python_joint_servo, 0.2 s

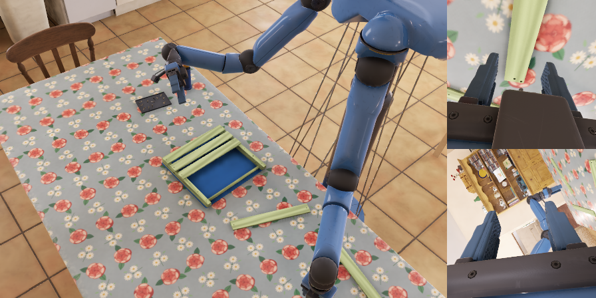R joints 16 30 72 84 -104 -150, 607 -141 327, 7 99 -16, -32 -13 -94, 58. L joints 56 25 67 -3 -99 -23, 341 619 64, -11 -7 -99, 55 -84 0, 58. Torso joints 717. Base. Camera 818 1112 1414, -20 -64 -74, -96 27 2
right.servo_j([0.276, 0.532, 1.265, 1.469, -1.811, -2.626])
right.gripper.move(0.058)
left.servo_j([0.971, 0.439, 1.178, -0.052, -1.737, -0.394])
left.gripper.move(0.058)
torso.move(0.717)
base.move(0.000, 0.000, 0.000)

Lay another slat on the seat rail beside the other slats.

right.servo_j([0.276, 0.531, 1.266, 1.469, -1.811, -2.626])
left.servo_j([0.953, 0.541, 0.982, -0.018, -1.567, -0.370])
